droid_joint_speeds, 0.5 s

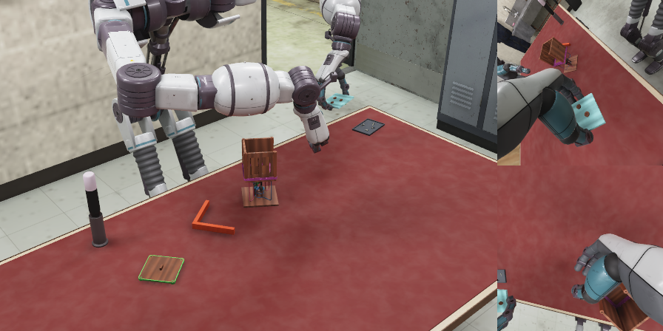R joints 106 25 -91 92 -77 73 -93, 636 122 237, -69 47 -55, 59 -7 -80, 31, tips 21 32 153, 34 84 154, 9 84 154. L joints 106 90 -94 129 96 -57 -60, 486 379 213, 22 22 -95, -3 98 22, 72, tips 22 -8 153, 34 -101 154, 9 -101 154. Torso joints 484. Base. Camera 1909 -1136 1180, -67 53 -51, 63 78 -2

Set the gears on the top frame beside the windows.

[-0.12, -0.10, 0.07, -0.19, 0.20, 0.02, -0.18, 0.74, 0.000, 0.000, 0.000, 0.000, 0.000, 0.000, 0.000, 0.000, 0.000, 0.16, -0.48, -0.16, -0.02, -0.03, 0.02, -0.23, 0.52, 0.000, 0.000, 0.000, 0.000, 0.000, 0.000, 0.000, 0.000, 0.000, -0.003, 0.000, 0.000, 0.000]
